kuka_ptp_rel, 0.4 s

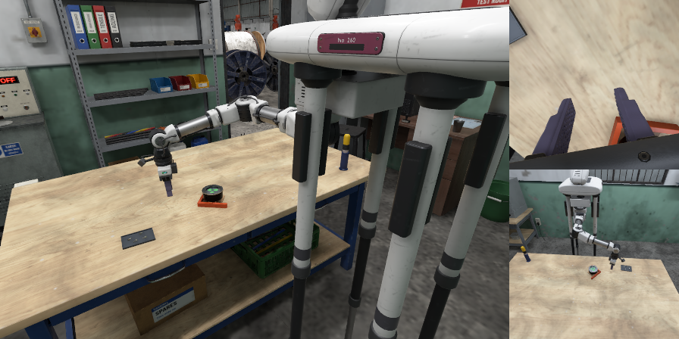R joints 3 92 -103 83 -86 79 9, 697 352 113, -1 -3 -100, 94 -33 0, 45. Torso joints 687. Base. Camera -361 636 678, 75 -50 -42, -56 -83 -2

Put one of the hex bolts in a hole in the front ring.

PTP_REL {A1 -6.75, A2 -0.58, A3 0.22, A4 -3.84, A5 -0.23, A6 1.37, A7 -13.10}
GRIP(52.7)
